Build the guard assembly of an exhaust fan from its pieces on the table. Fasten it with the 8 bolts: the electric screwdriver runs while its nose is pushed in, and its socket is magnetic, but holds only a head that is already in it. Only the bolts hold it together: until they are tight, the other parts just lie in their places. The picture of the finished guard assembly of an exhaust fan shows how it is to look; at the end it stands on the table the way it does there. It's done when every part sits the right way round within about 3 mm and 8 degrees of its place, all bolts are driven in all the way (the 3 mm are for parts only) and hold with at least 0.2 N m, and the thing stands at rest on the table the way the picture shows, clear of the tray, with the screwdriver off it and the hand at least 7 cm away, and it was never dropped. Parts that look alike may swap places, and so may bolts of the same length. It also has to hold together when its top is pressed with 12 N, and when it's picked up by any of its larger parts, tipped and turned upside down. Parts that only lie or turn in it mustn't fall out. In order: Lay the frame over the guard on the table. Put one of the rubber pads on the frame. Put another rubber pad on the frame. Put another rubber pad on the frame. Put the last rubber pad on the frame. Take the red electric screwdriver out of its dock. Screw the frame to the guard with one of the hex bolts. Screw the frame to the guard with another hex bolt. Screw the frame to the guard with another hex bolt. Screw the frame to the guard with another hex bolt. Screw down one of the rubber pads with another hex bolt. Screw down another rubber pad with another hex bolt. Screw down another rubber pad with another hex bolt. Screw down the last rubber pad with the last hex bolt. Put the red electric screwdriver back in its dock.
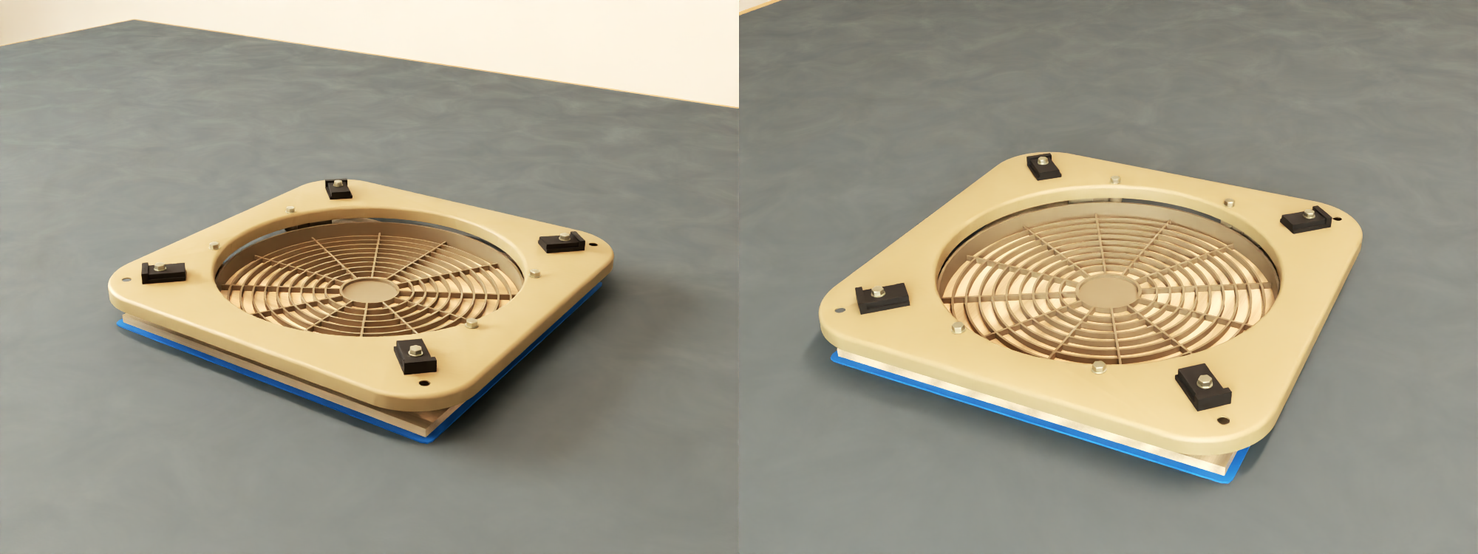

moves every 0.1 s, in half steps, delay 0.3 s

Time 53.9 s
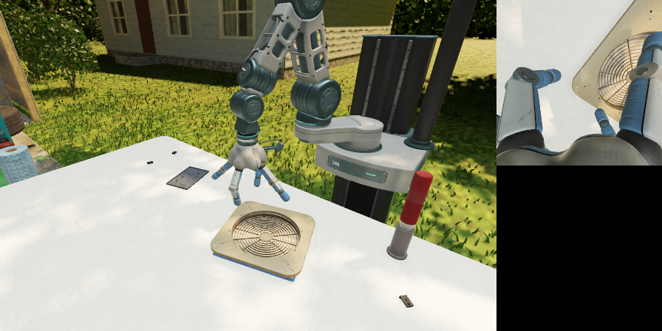C527 R496613419501600499444500417091t500446657i624500638m500557657r376500638e529486438

R471506575500560500500t500512500m500488500
R470506577502560501500t500512500m500488500
R471506571502556501500t500512500m500488500
R474506561502550501500t500505500m500488500
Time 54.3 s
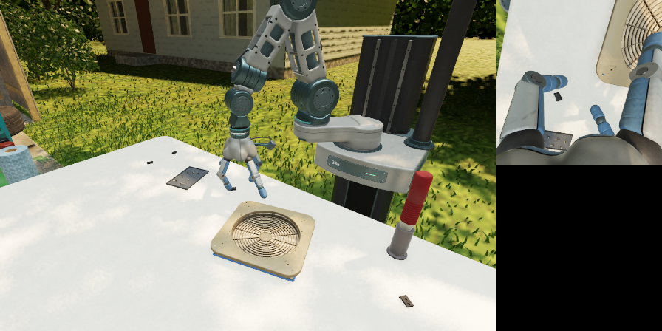C527 R490614437501600499411500454060t500463658i624500638m500541658r376500638e525487447

R483512545502536501500t500505500m500495500
R491522529502524501500m500495500
R497518514500512500500t500503499m500496499
R499508506t500509496i497500502m500486494r502500502
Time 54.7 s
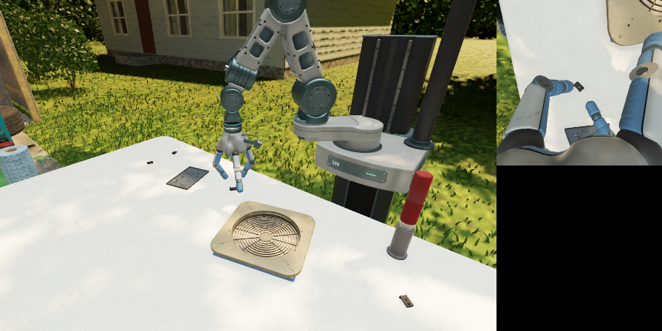C527 R485616449500600500401500488037t500473658i624500638m500528658r376500638e521488452

Rt500516493i494500505m500477489r506500505
Rt500515493i493500506m500478489r507500506
Rt500493503i502500498m500507504r499500499
Rr496500496
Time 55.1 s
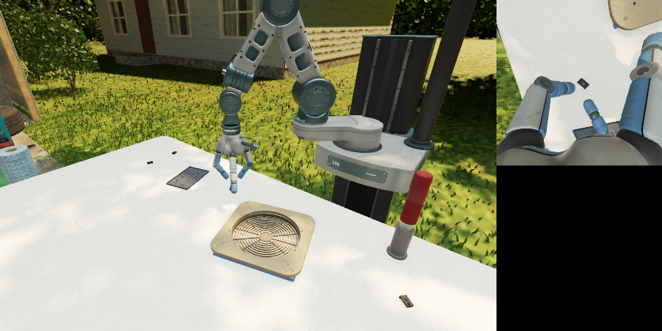C527 R484618451500600500400500493016t500482654i622500640m500517653r378500640e518490454

hold
hold
hold
hold
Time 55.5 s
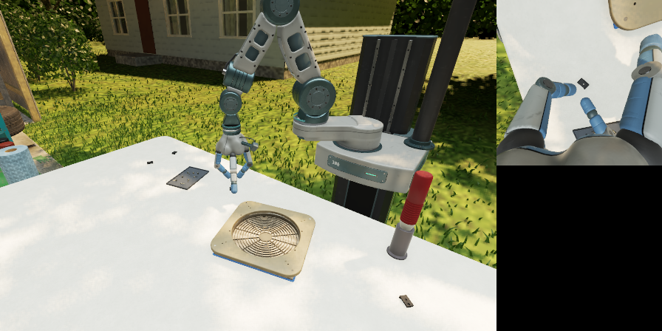C527 R484618451500600500400500493026t500476657i623500639m500521656r377500639e518490453

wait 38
R499510497496498500500
R497528496487494500500
R497538496482492500500
R498538499487494500500
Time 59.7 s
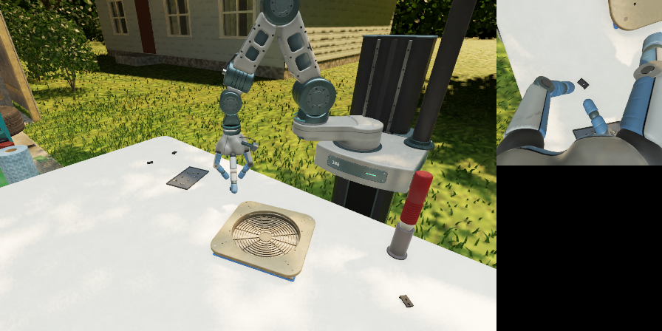C527 R484618451500600500400500493030t500475657i624500638m500524657r376500638e518490453

R500526500
R500512500
hold
R500500500
